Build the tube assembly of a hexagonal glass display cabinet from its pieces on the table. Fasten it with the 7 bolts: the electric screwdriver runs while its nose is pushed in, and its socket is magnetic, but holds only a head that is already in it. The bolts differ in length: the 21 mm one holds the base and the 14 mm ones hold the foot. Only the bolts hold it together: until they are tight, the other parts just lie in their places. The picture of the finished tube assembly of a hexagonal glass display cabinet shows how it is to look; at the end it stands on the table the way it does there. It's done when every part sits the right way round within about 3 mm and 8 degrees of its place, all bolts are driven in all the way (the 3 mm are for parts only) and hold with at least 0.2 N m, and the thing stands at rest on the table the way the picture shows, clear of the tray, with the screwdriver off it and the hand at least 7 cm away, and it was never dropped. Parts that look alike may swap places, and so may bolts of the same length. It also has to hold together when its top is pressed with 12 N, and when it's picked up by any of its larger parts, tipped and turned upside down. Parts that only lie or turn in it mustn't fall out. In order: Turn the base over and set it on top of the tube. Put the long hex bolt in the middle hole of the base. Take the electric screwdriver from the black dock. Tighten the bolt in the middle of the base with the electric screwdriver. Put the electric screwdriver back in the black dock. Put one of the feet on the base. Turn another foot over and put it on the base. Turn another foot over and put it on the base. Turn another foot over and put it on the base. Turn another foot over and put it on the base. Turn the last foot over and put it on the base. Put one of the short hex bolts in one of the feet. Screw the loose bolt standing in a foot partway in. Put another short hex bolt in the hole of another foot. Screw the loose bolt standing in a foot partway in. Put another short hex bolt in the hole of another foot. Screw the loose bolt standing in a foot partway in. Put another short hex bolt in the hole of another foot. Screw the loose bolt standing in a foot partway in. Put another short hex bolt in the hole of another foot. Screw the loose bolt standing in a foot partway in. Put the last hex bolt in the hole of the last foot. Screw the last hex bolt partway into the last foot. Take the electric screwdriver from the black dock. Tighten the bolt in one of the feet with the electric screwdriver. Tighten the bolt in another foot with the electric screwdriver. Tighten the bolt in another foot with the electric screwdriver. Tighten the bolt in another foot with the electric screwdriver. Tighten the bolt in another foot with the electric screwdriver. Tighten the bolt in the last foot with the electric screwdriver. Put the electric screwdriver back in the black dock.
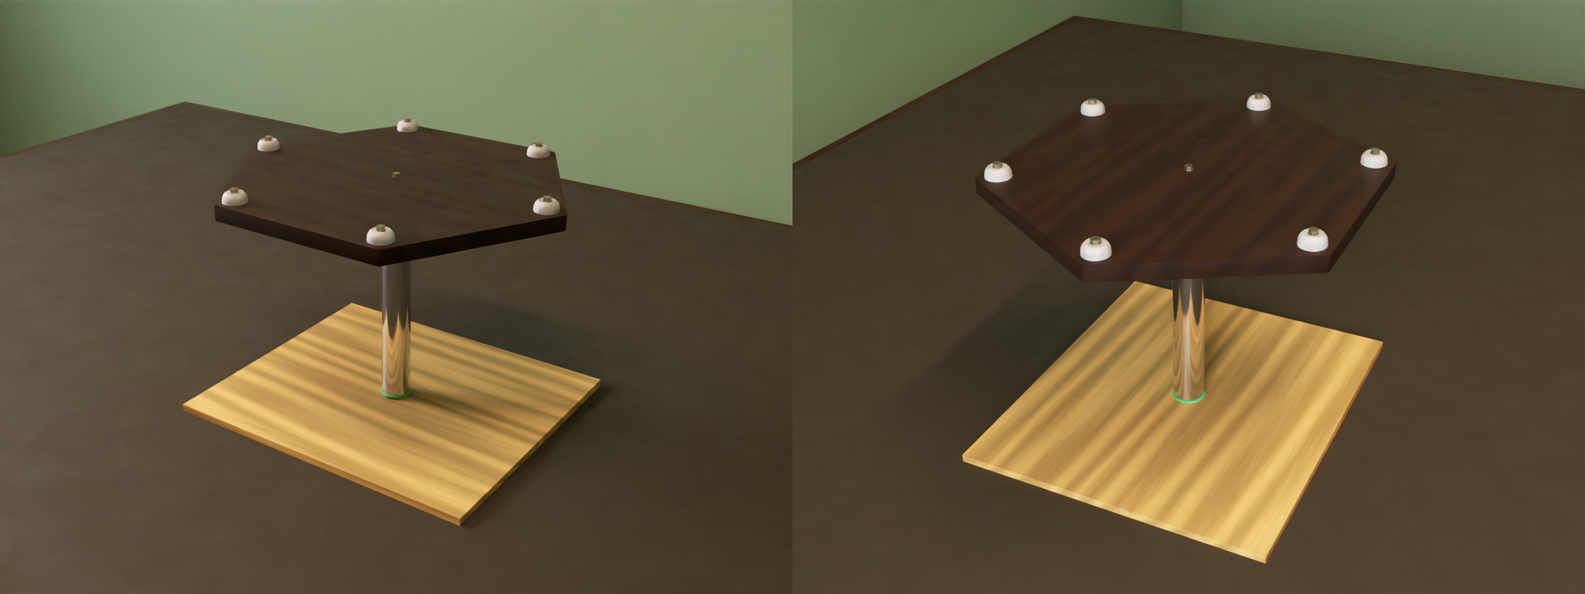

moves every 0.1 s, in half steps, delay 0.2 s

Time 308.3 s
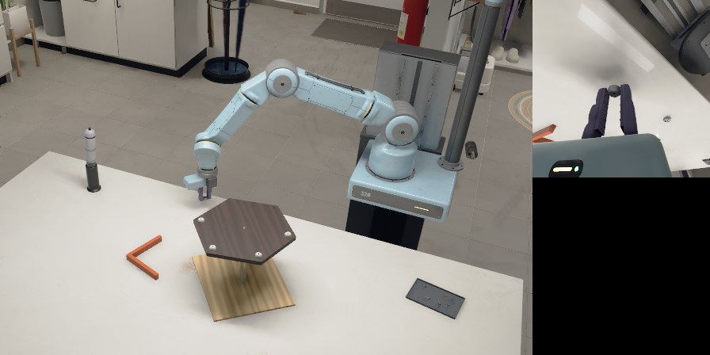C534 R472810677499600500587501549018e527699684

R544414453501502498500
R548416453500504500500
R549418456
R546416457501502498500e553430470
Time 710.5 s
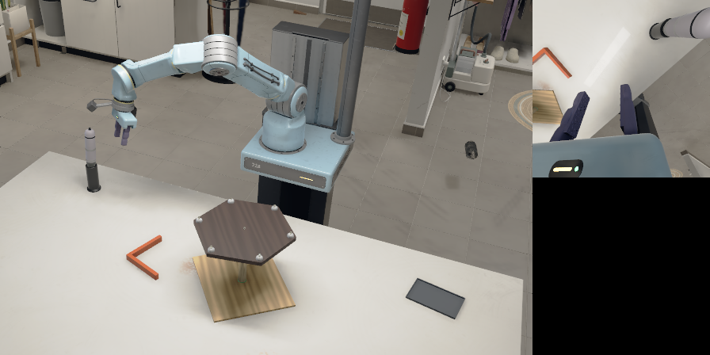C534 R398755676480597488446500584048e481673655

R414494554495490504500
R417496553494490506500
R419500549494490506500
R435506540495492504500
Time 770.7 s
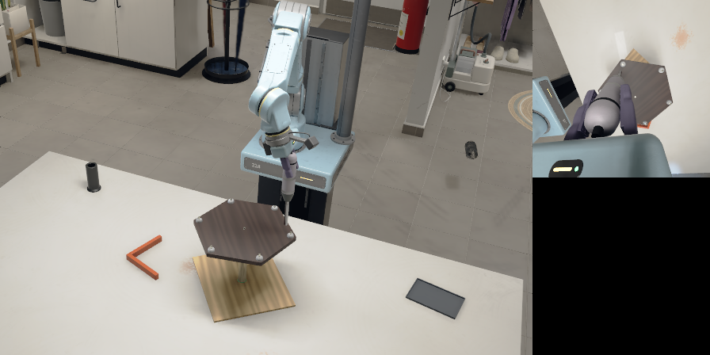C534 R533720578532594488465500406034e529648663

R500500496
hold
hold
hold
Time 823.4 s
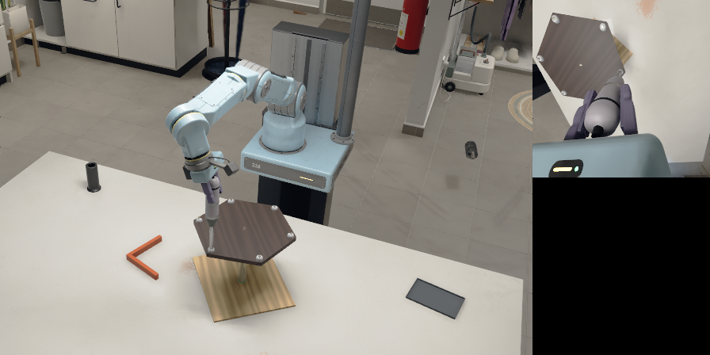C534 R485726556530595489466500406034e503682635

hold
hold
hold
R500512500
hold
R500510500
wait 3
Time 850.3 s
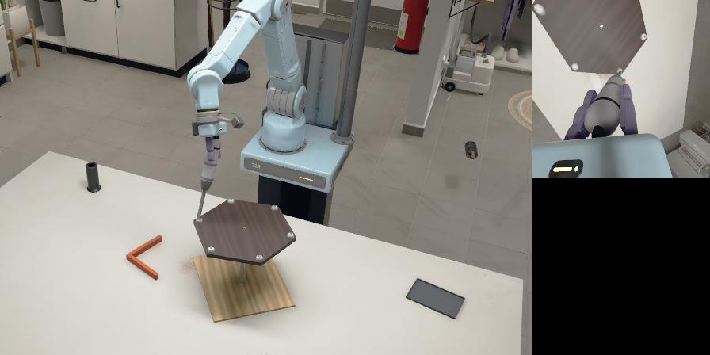C534 R481725601514589456469461413034e515640682

R497490501
R495488504498502499500
R481488515501506498500
R464490528503510499500
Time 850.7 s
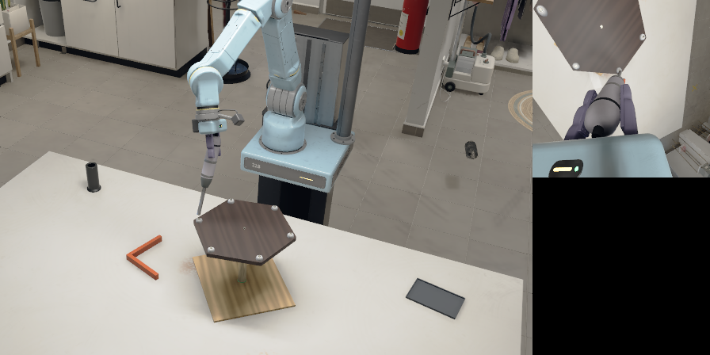C534 R481723602514589456469461413034e516639683

R444500540504514497500
R430510553506518497500
R422514560506520497500
R417516564506520497500
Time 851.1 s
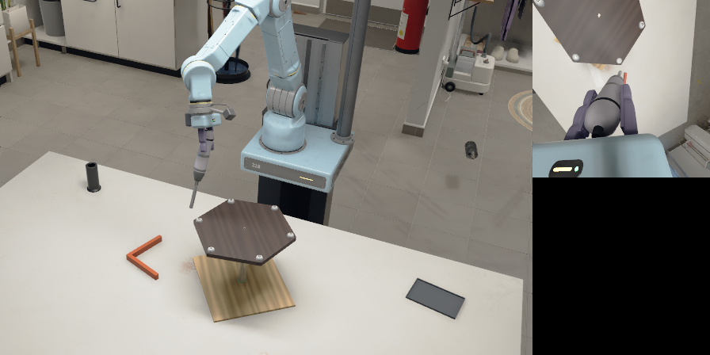C534 R473722607512589456462463415034e514639685

R420516564507520495500
R418516563507522495500
R422514560507522495500
R422516560506522494500
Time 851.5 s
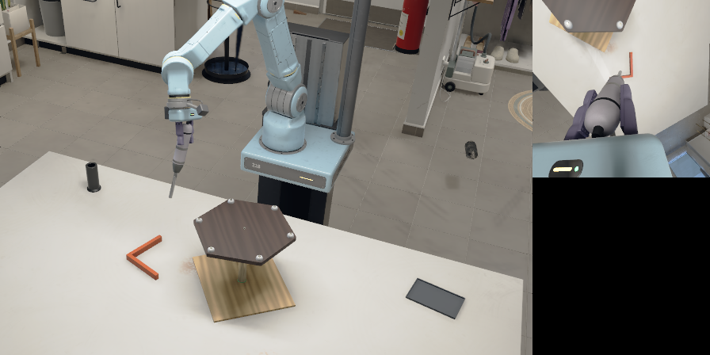C534 R456725621509591459449469420034e508640686

R417516562505522496500
R419514561505520496500
R420514564506522494500
R421514562506522494500
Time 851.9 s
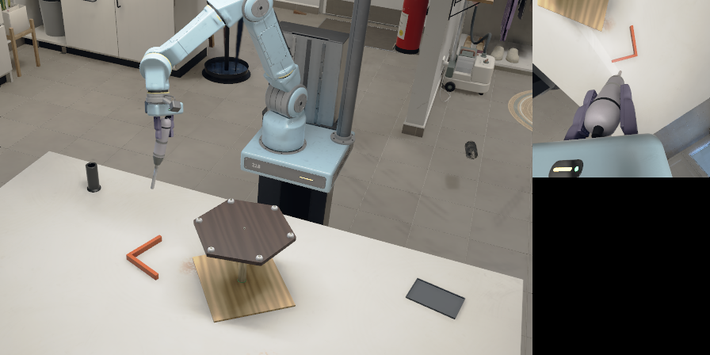C534 R439729634506592462435475428034e500643685

R419514561506522494500
R421516562506520494500
R421518562506520494500
R422516560504522493500
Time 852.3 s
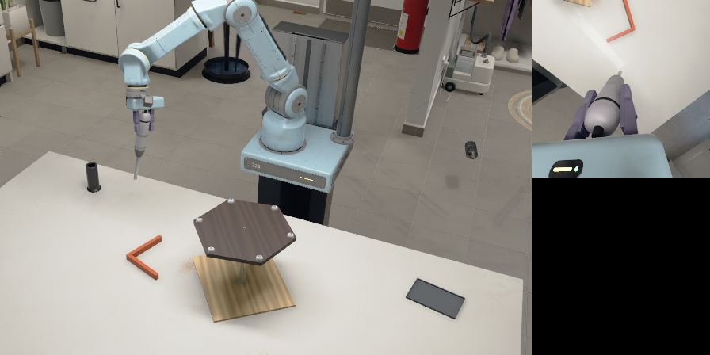C534 R422732648505593465423481439034e490648684

R419516561504522493500
R419516561503522495500
R422514560503522495500
R422512560502520492500
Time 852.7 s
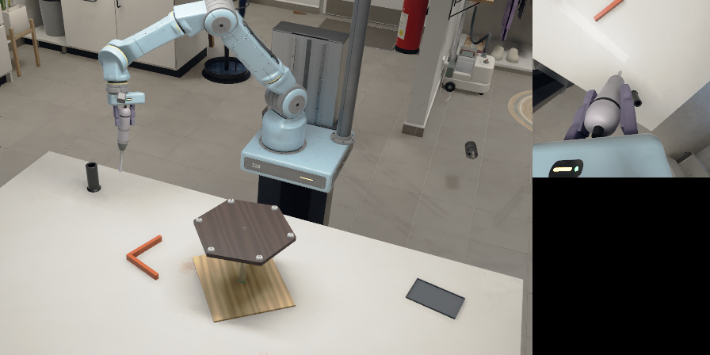C534 R404736661505594467413487452034e476656685

R421512562502520492500
R419516561502522492500
R423516558501522494500
R428518554501520494500
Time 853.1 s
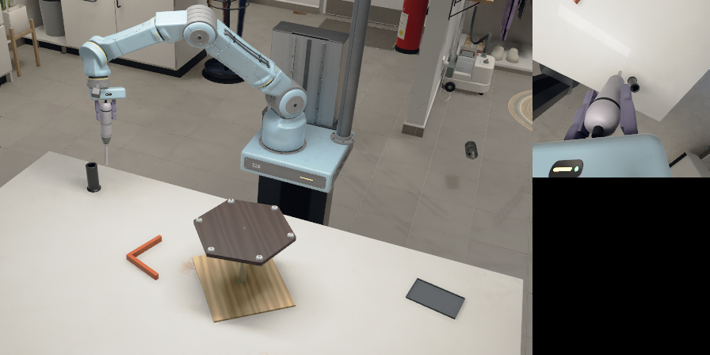C534 R387740675505595468406493466034e462667689

R439518546501516494500
R452520533502512496500
R474516518
R493514505
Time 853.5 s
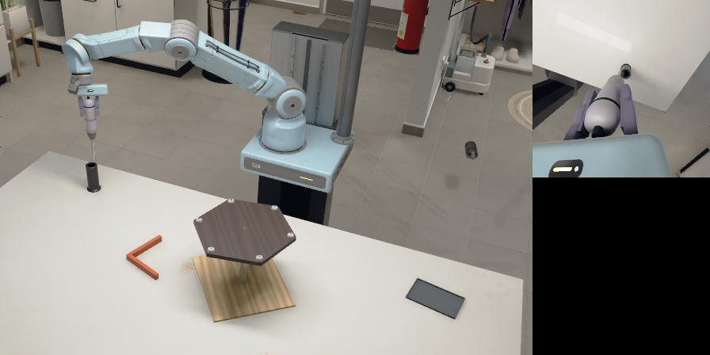C534 R371744687506595468402499480034e449681697

R499518502
R499528502
R499538502
R499546502
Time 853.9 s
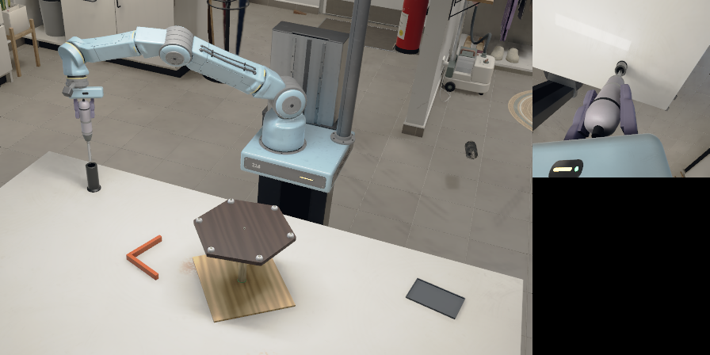C534 R368748689505595469402499482034e446686698

R499554502
R499556502
R500550500
R502544501
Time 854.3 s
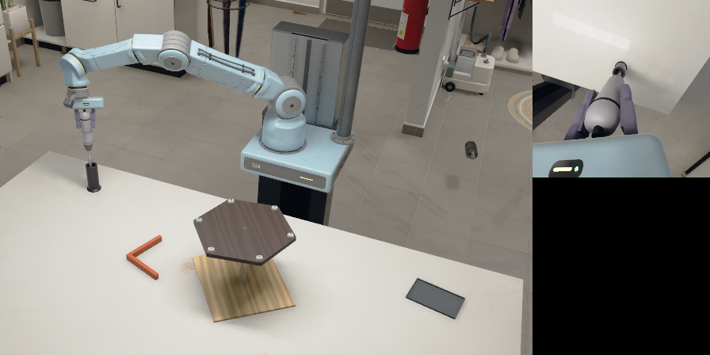C534 R367759689505595469402499482034e444690698

R500532500
R499520502
hold
hold
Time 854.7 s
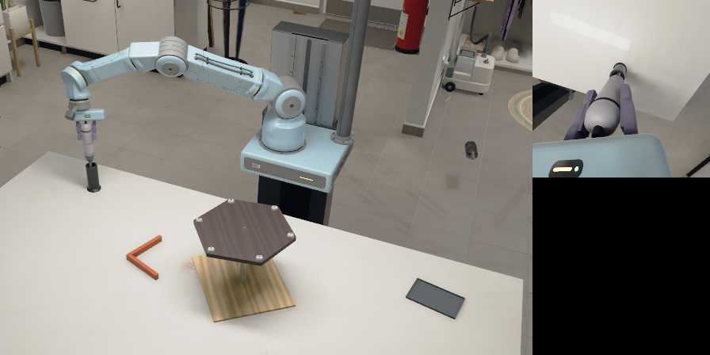C534 R367768689505595469402499482034e442694697

R502496501
hold
hold
R500498500
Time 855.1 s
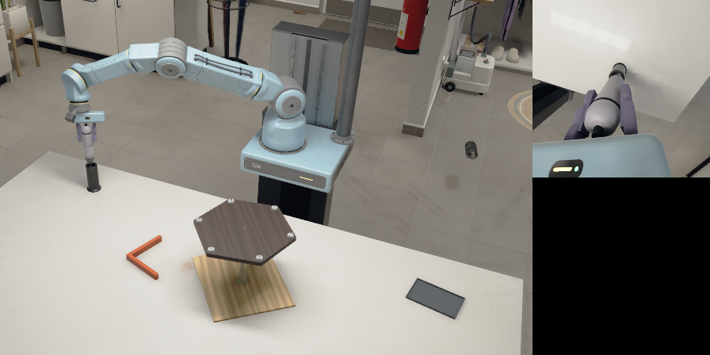C534 R367770690505595469402499482034e442695697

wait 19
R500500500
R503502499499502497500
R503504499
R503504499
R503506499
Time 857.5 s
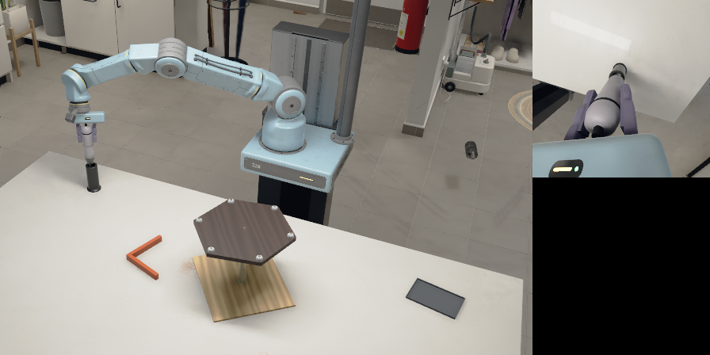C534 R367770689505595468401500483034e441695697

R503508499
R502508501
R502508501
R500508500
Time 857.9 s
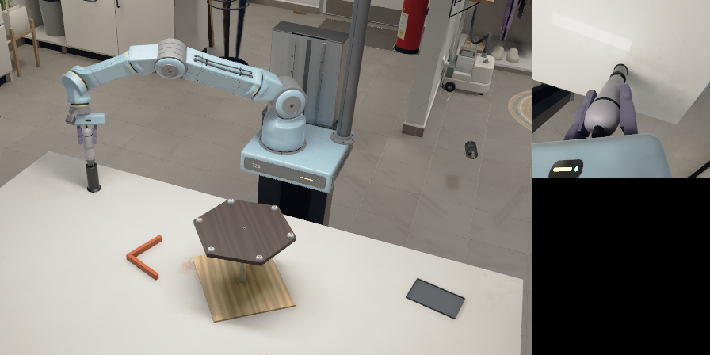C534 R368772689506595468401500483034e441696697

R500508500
R502508501
R502508501
R501508498
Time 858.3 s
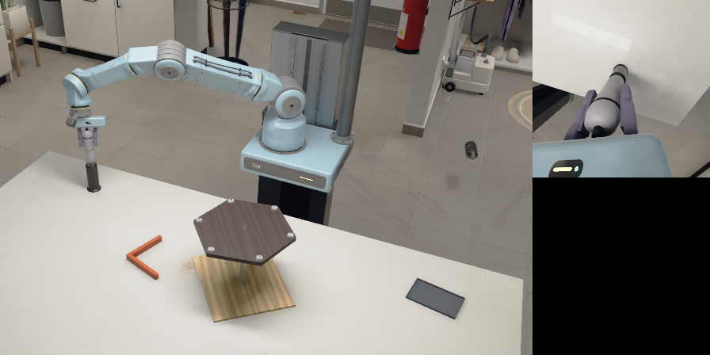C534 R368774689506595468401500483034e441697697

R500498500
hold
hold
hold
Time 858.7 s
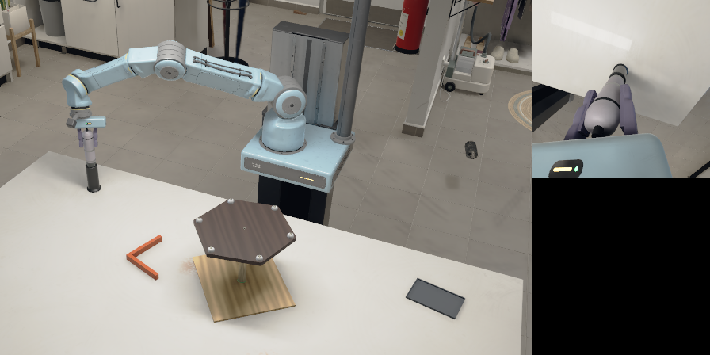C534 R368775689506595469401500483034e441697697

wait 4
R501500498500500500515
R501500498500500500514
hold
hold
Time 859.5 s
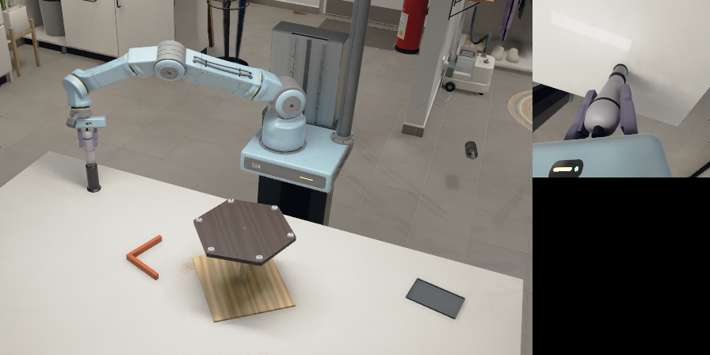C534 R368775689505595468401500483037e441697697

hold
R496498500
R494488499
R494472499
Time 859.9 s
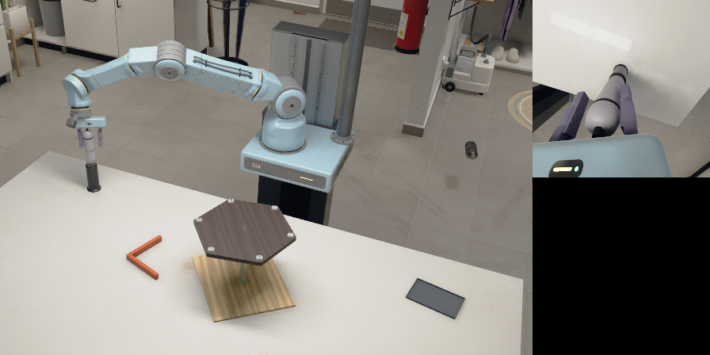C534 R368774689506595468401500483049e441697697

R498460499
R499464502
R498470499
R497462501
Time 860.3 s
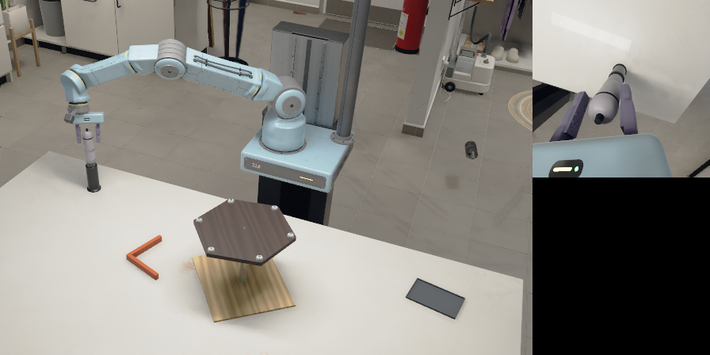C534 R367769689506595468401500483048e441696697

R500450500
R500446500
R498452499
R497464501
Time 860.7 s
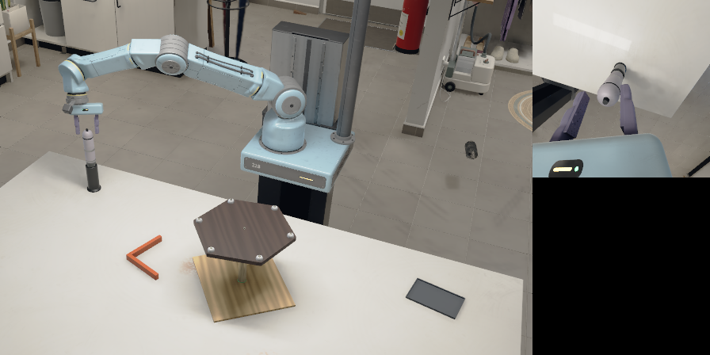C534 R367761689506595468401500483048e443692698

R500478500
hold
R501496498
hold
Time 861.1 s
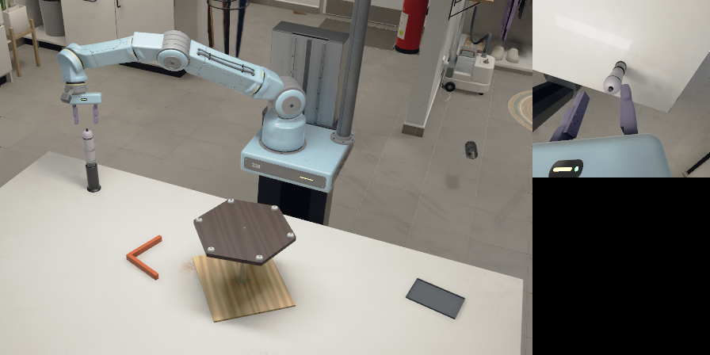C534 R366752689506595468401500483048e444689699

hold
hold
hold
hold
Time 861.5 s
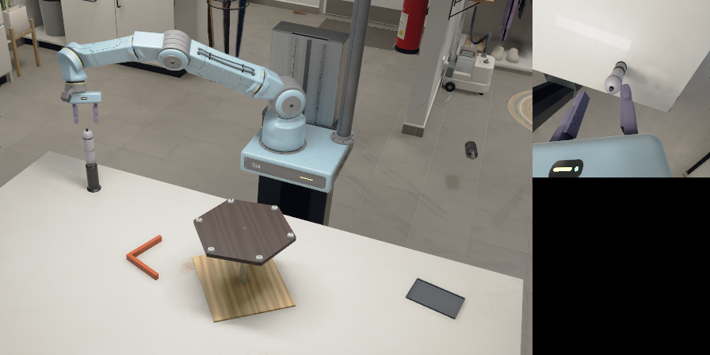C534 R367752689506595468401500483048e444689699

hold
hold
hold
hold
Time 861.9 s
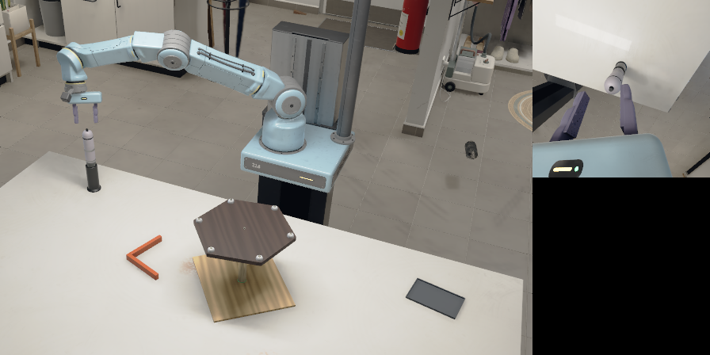C534 R367752689506595468401500483048e444689699

done
